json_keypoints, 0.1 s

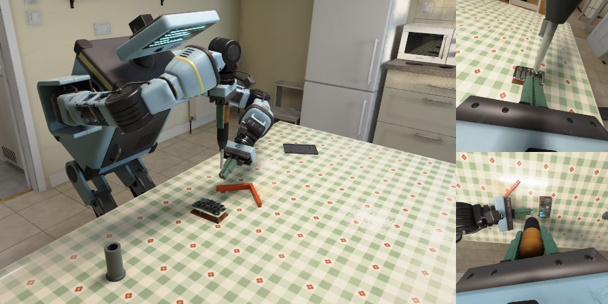R 492 -21 1053, 0 0 -100, 31 -95 0, 34. L 491 -7 868, 6 -88 -47, -100 -7 0, 2. Base. Camera 1109 -866 1429, -52 74 -41, 81 59 3
{"right": {"points": [491.9, -20.5, 1172.7, 483.2, 5.2, 1052.7, 500.1, -46.3, 1052.7]}, "left": {"points": [483.8, 98.3, 924.8, 480.1, -8.0, 868.1, 501.7, -6.5, 868.1]}, "base": [0.0, 0.0, 0.000]}

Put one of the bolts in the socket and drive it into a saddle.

{"right": {"points": [492.4, -19.2, 1174.7, 490.6, -9.4, 1054.7, 493.6, -29.1, 1054.7]}, "left": {"points": [483.7, 98.3, 924.9, 480.7, -7.9, 868.2, 500.8, -6.5, 868.2]}, "base": [0.0, -0.2, 0.000]}
